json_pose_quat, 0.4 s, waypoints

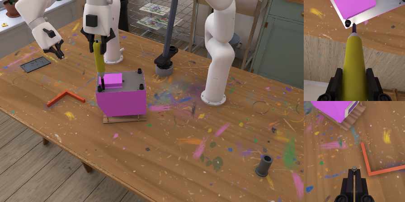R 424 -334 222, 1 66 -75, 96 -21 -18, 2. L 489 -6 402, 25 7 -97, -26 97 0, 34. Camera 1132 648 928, -63 -41 -66, -55 84 1
{"right": {"position": [0.424, -0.334, 0.222], "rotation": [0.278, -0.748, -0.563, -0.213], "gripper": 0.002}, "left": {"position": [0.489, -0.006, 0.402], "rotation": [0.129, -0.130, 0.983, 0.017], "gripper": 0.034}}

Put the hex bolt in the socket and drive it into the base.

{"right": {"position": [0.426, -0.285, 0.237], "rotation": [0.271, -0.659, -0.649, -0.266], "gripper": 0.000}, "left": {"position": [0.490, -0.006, 0.399], "gripper": 0.000}}
